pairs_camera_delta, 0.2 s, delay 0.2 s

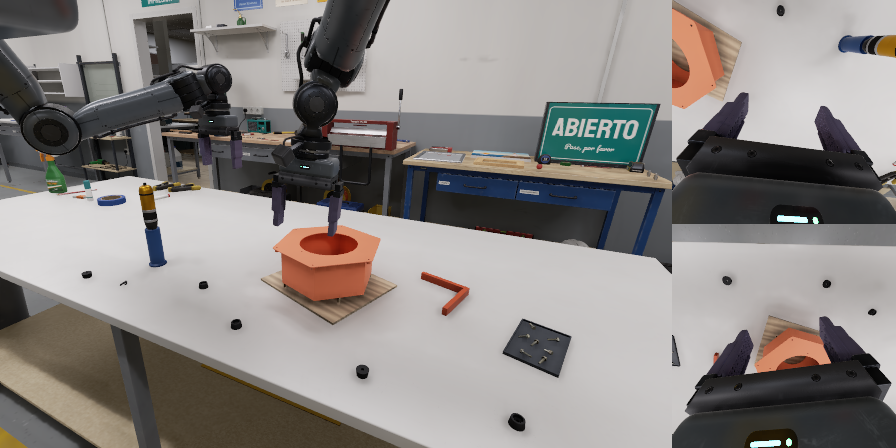R -57 -2 634, -10 94 33, -96 -18 20, 94. L -311 -169 936, -2 94 33, -91 -16 39, 94. Base. Camera 1221, 2 -94 -33

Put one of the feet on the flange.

R: position x=-88 y=+40 z=+32 rotation rx=+1.1 ry=-15.3 rz=-4.9 | L: position x=-1 y=-1 z=+0
